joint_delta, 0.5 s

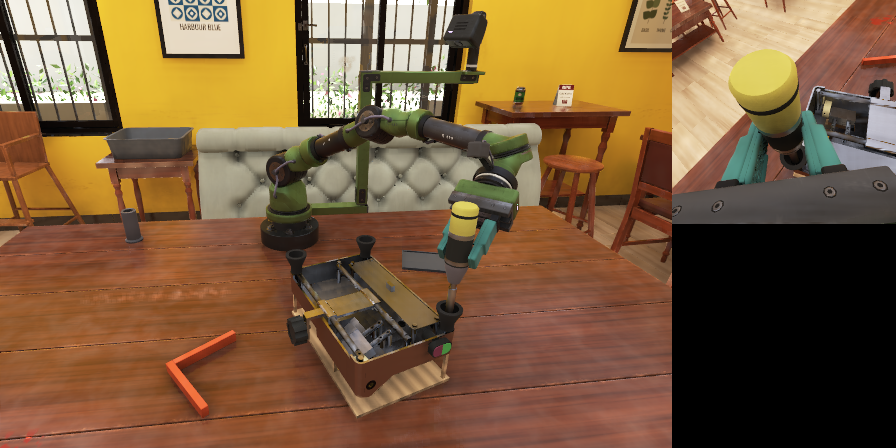R joints -50 57 -26 41 -63 92 -120, 570 249 246, 59 -59 -55, -71 -70 0, 37. Camera 1075 -6 535, -90 12 -42, 13 99 1

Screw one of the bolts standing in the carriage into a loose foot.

R501500502500503499501491
